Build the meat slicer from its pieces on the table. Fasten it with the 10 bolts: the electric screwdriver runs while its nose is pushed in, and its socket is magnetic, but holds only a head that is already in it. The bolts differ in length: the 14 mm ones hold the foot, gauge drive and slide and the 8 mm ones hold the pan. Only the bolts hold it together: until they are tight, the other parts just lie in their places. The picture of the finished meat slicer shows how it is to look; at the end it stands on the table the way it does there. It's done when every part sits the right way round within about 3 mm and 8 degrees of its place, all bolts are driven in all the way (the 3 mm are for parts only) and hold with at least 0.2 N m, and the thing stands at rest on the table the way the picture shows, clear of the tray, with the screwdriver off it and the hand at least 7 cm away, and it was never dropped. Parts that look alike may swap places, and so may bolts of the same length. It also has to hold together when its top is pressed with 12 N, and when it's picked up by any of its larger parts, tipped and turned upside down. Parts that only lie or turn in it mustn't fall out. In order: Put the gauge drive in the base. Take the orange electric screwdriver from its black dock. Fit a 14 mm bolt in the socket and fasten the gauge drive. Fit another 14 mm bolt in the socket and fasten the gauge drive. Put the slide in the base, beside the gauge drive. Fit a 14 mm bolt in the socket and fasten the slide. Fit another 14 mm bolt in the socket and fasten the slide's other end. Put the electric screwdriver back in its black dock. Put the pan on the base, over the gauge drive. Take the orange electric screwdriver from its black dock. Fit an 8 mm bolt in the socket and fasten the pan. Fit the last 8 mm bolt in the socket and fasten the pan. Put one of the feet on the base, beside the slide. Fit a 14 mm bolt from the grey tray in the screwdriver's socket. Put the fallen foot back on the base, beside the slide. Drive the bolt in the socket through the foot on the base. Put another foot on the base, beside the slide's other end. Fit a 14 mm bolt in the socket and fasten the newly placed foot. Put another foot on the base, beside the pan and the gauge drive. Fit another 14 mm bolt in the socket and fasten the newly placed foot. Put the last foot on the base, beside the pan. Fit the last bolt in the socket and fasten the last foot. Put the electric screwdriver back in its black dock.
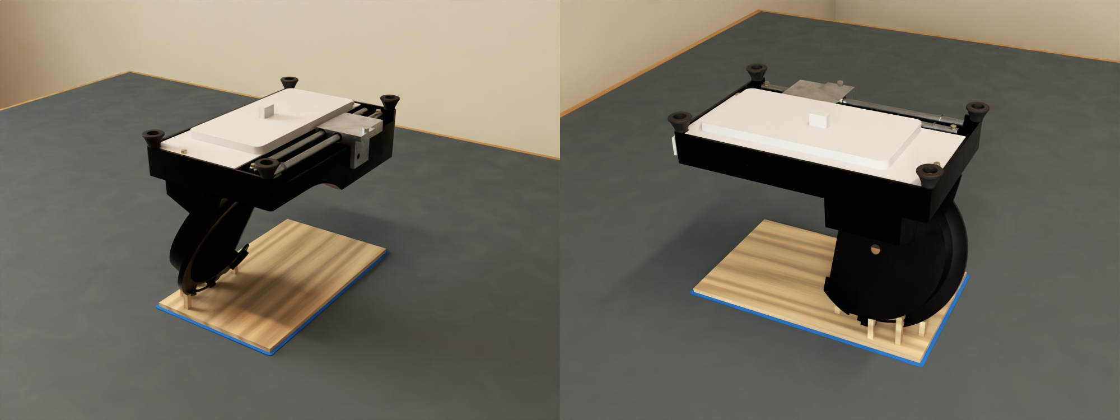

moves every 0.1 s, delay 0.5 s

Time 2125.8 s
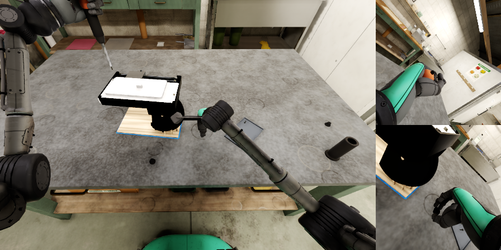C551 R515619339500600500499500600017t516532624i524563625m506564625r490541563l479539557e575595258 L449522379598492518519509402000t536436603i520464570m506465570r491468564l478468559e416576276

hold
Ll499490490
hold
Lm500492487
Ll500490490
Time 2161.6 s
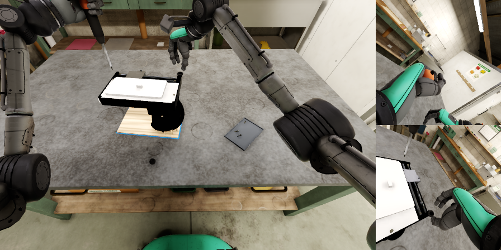C551 R494571376496600507445492583031t515524624i524569625m506570626r490540566l479539559e558559293 L449522379598492518519509402000t536436603i520464570m505465570r491468564l478468559e416576276

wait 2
Li501491485
Ll500490489
hold
Li502491485
hold
Lm500492487
hold
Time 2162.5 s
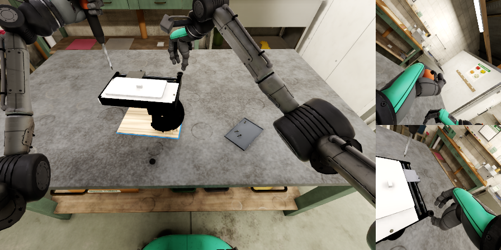C551 R494571376496600507445492583031t515524624i524569625m506570626r490540566l479539559e558559293 L449522379598492518519509402000t536436603i520464570m506465570r491468564l478468559e416576276

hold
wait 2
Ll500490490
hold
hold
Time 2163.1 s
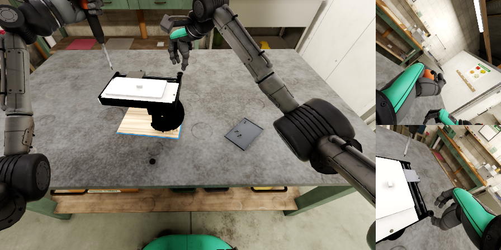C551 R494571376496600507445492583031t515524624i524569625m506570626r490540566l479539559e558559293 L449522379598492518519509402000t536436603i520464570m506465570r491468564l478468559e416576276

hold
hold
hold
Lm499492487
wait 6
Li501491485m500492488
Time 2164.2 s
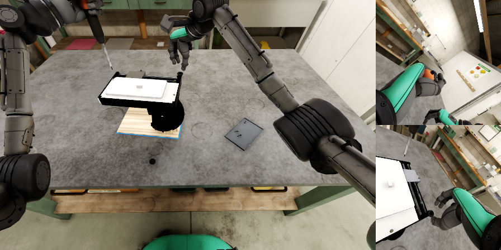C551 R494571376496600507445492583031t515524624i524569625m506570626r490540566l479539559e558559293 L449522379598492518519509402000t536436603i520464570m505465570r491468564l478468559e416576276

hold
hold
hold
Lm501492487r501487491
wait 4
Li502491485r500487491
hold
